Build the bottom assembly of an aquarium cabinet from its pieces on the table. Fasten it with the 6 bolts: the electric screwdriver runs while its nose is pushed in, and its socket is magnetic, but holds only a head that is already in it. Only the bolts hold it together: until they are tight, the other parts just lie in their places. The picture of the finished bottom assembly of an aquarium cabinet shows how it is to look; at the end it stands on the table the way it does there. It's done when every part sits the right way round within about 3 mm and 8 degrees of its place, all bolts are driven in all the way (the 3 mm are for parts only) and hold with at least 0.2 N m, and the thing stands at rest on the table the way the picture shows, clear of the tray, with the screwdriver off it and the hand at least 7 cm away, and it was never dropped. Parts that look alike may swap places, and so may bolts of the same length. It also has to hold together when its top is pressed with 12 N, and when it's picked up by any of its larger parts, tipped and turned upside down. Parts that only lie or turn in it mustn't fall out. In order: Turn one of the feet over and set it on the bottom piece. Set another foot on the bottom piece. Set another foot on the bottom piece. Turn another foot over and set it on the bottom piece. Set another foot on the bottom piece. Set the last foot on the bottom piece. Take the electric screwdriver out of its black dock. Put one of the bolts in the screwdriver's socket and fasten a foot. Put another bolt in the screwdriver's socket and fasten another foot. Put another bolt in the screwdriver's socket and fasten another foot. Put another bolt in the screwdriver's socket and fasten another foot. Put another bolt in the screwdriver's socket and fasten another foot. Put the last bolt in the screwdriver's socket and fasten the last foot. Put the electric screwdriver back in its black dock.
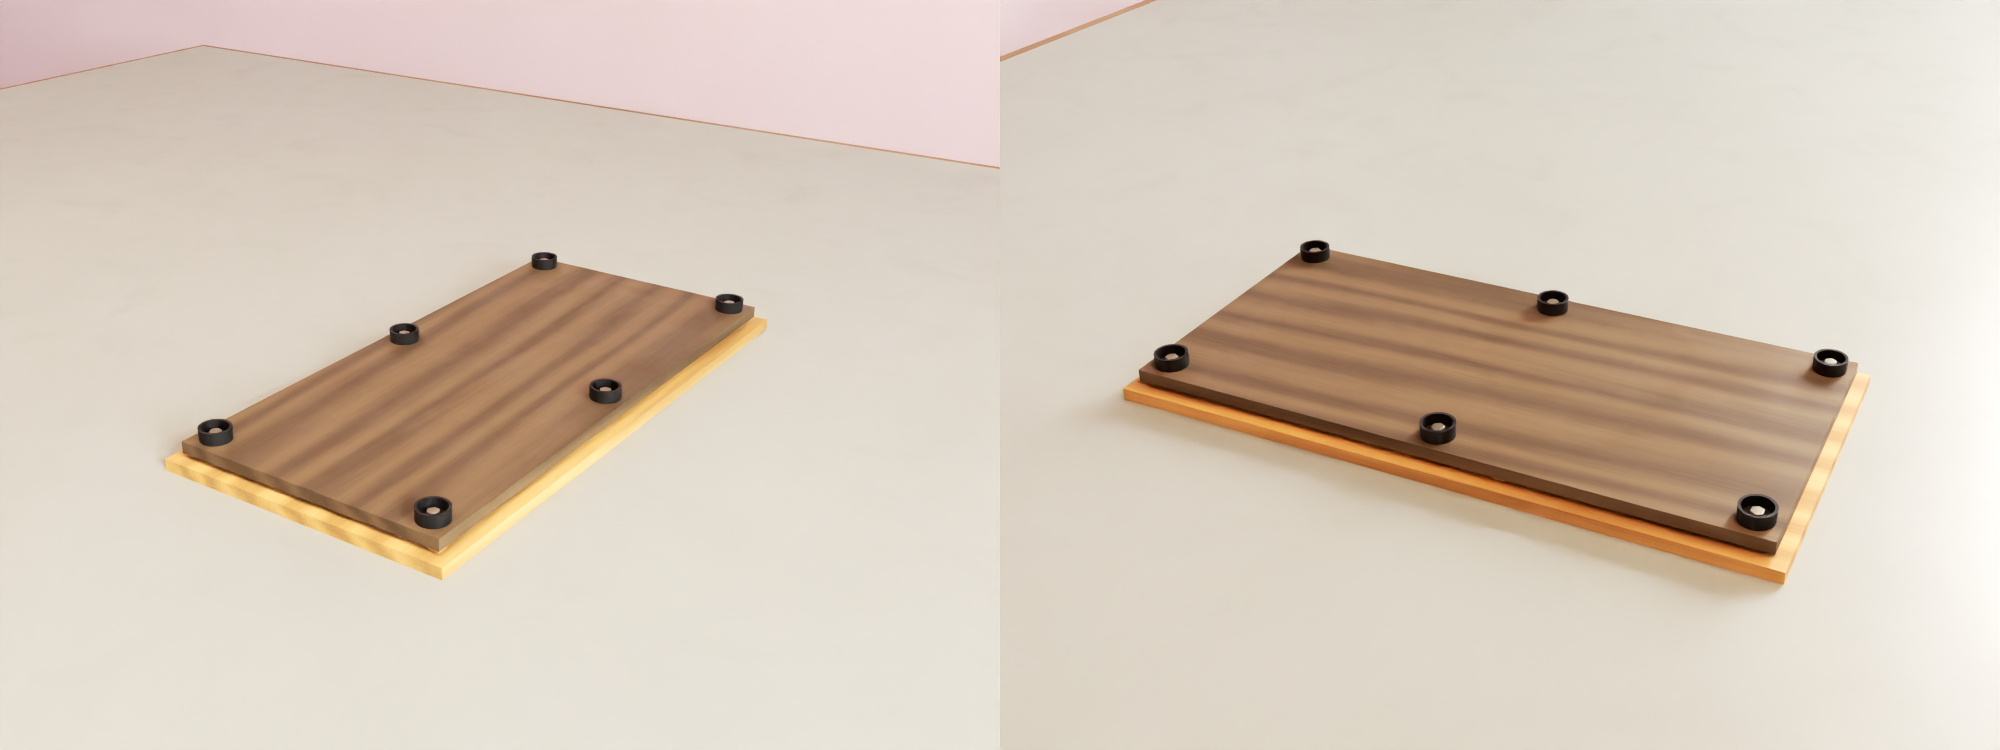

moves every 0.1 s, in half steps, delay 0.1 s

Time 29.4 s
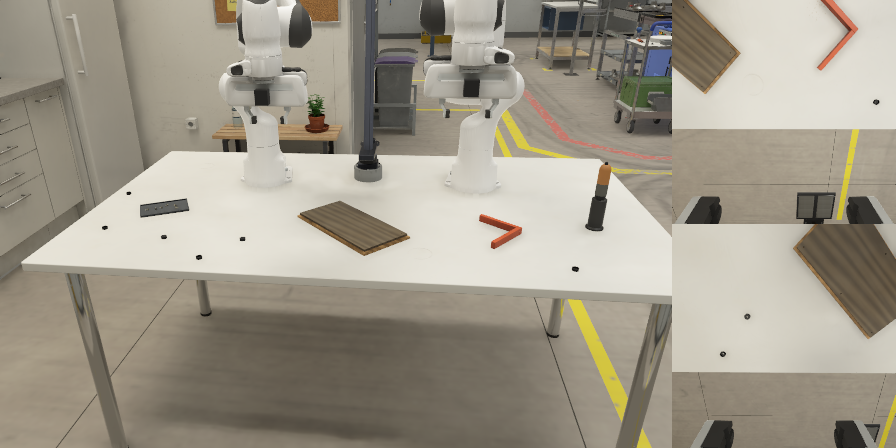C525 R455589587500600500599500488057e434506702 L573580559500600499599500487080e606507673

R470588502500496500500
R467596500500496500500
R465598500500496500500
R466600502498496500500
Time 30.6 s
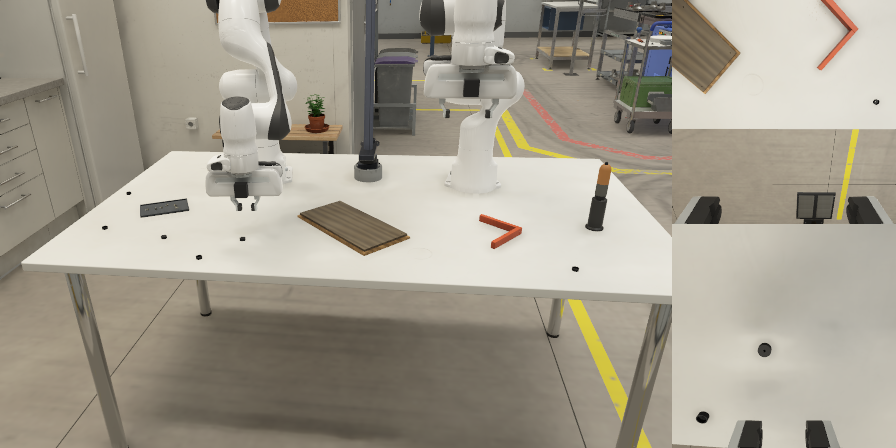C525 R435650588500600501600500497027e432515670 L573580559500600499599500487080e606507673

R480560500
R486540501498498500500
R492522499
hold
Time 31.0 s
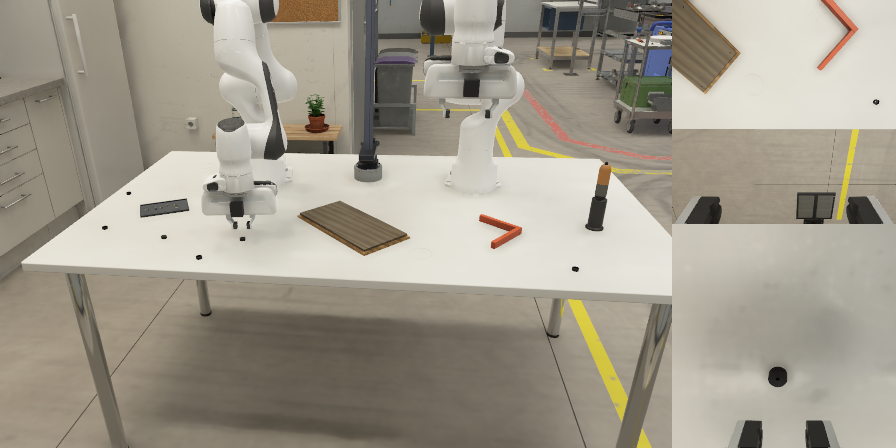C525 R431661588500600500600500500027e430521660 L573580559500600499599500487080e606507673

hold
hold
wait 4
R498506502
R497514507
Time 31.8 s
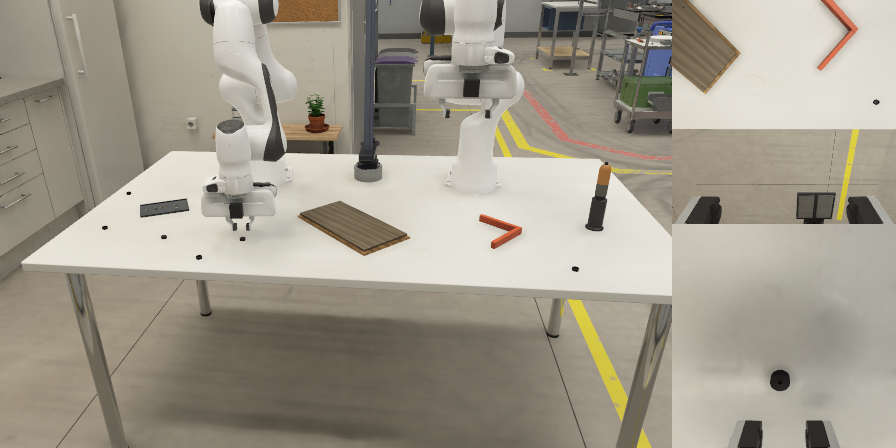C525 R431662588500600500600500499027e430522659 L573580559500600499599500487080e606507673

R496526513
R497534515
R498530511
R499520504
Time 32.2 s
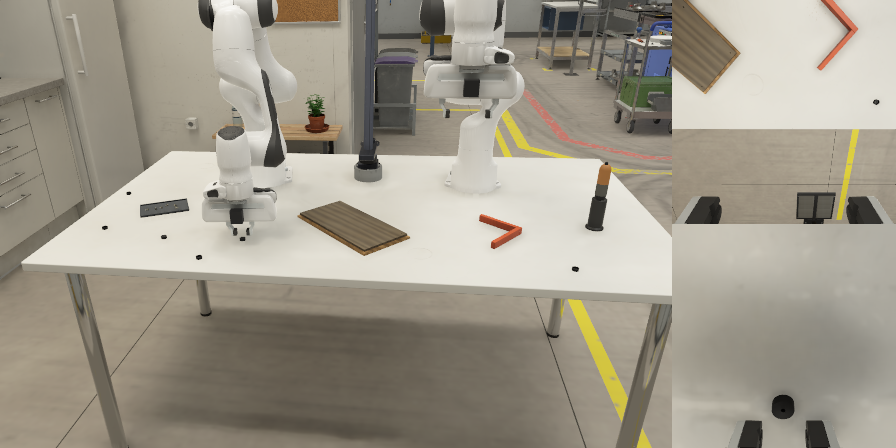C525 R430668591500600500600500499027e430524657 L573580559500600499599500487080e606507673

R500510500
R500506502
R500504500
hold
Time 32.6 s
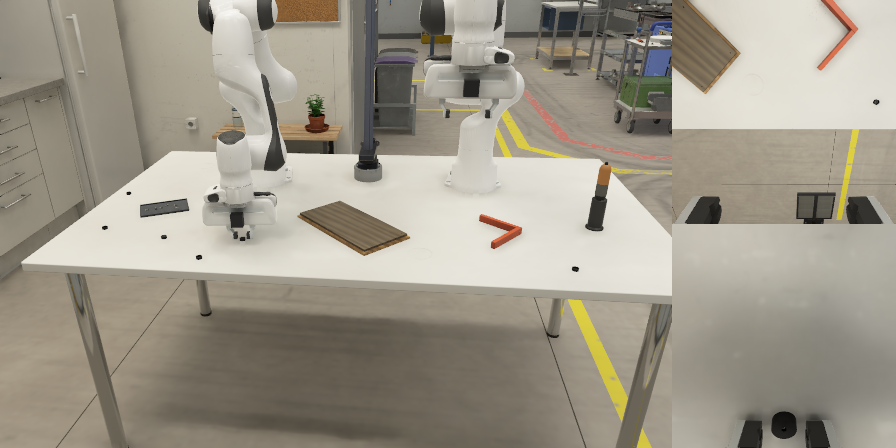C525 R430670591500600500600500499027e430526655 L573580559500600499599500487080e606507673

hold
R500498500500500500490
hold
R500500500
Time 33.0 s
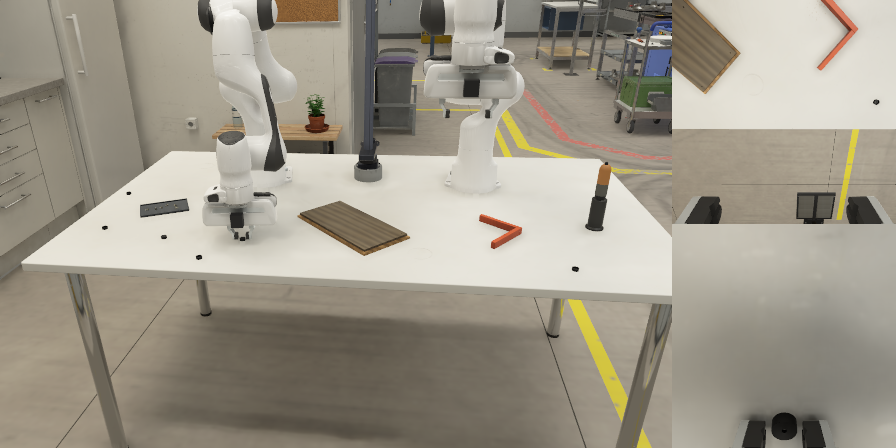C525 R430670591500600500600500499018e430526654 L573580559500600499599500487080e606507673

hold
R500500500500500500494
hold
R500500500500500500494
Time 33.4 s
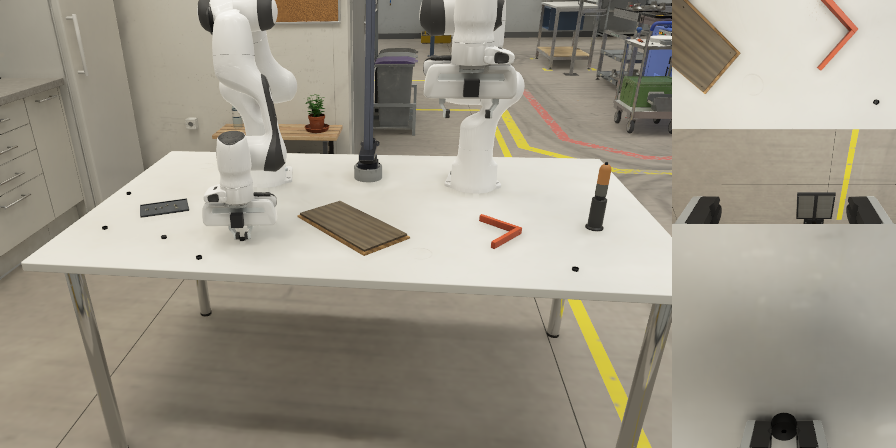C525 R430670591500600500600500499015e430526654 L573580559500600499599500487080e606507673

hold
R500500500500500500494
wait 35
R500496500 L498502500500500502460
R500482500 L492506501501502506460
R504464499500502498500 L487512505500506510460
R514436497500506490500 L475522507500510520500
R526418495500510480500 L463530509499514529500
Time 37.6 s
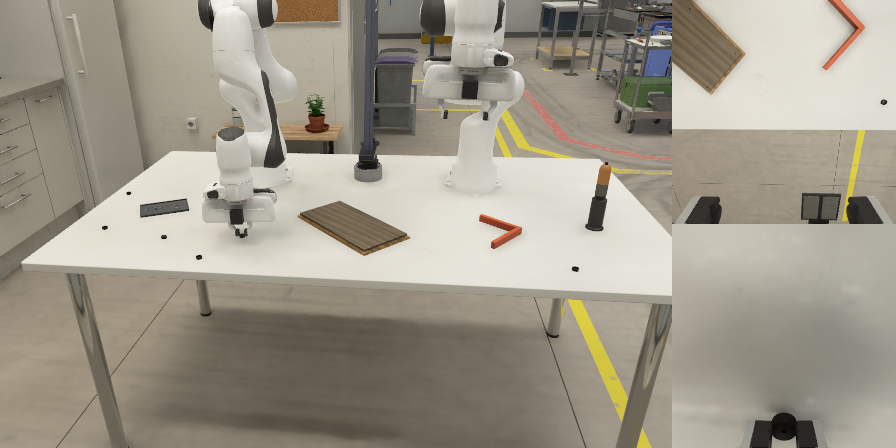C525 R430666591500600500600500499015e430524657 L571581559496600500599504485080e606507673

R537420493501514473500 L457534510500516533500
R544434496502516469500 L457536512500516533500
R546444496502518467500 L459536512500514535460
R544450496502518465500 L459536512498514535500
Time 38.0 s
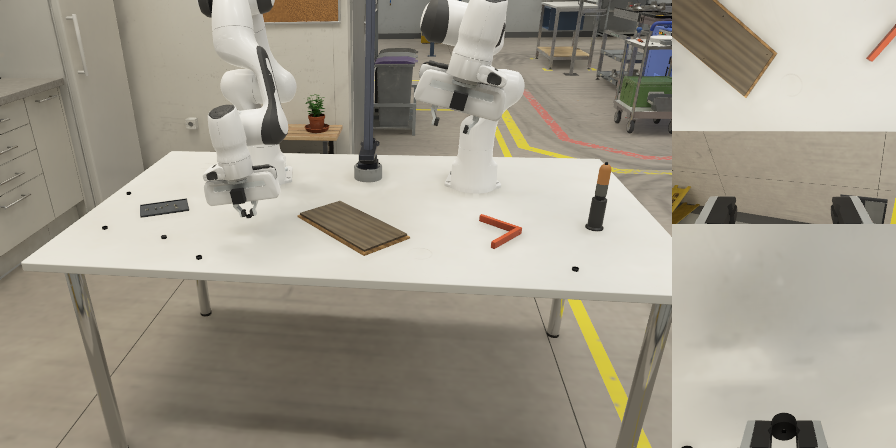C525 R437651590517598499598482489015e427516669 L563588561474597502593525474052e606507673

R546458497502518465500 L459534512498514535500
R546462496504518467500 L457534512496514533500
R546470496504516467500 L459536512496514533500
R544476494504516467500 L460536514496514535500
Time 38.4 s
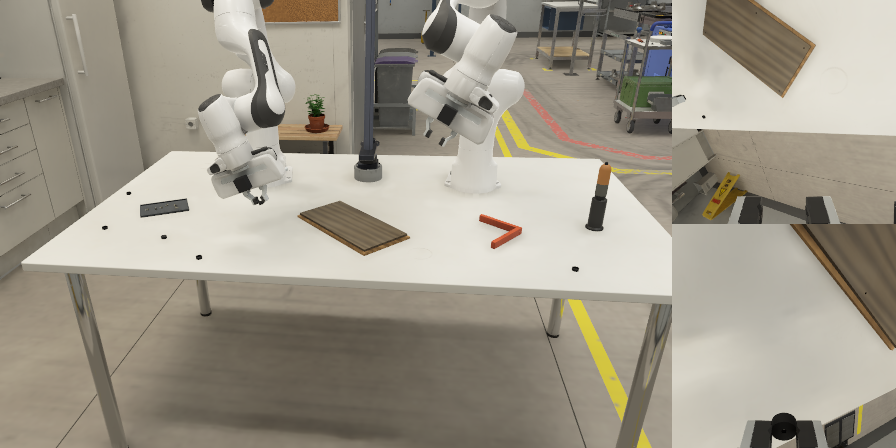C525 R447641589540591496588460476015e428513674 L554595564452587505581547464027e605507670

R544484496506516464500 L460536514494512536500
R544490496508514464500 L458534516494512536500
R544492496508514464500 L458534516494512534500
R544492494508514466500 L460534516492510534500
